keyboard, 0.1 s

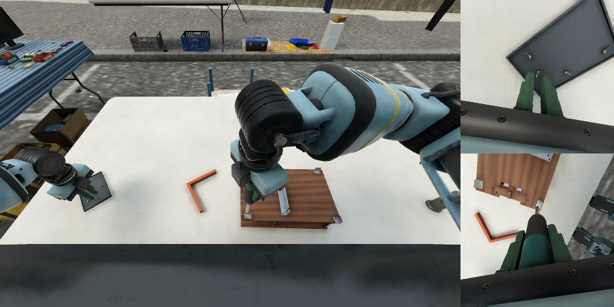R 49 345 170, 2 100 1, 50 0 -86, 33. L -514 573 259, 0 100 -1, 15 1 99, 11. Base. Camera 613, 0 78 62, 100 0 0

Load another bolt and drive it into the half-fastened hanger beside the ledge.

R> f2 x33
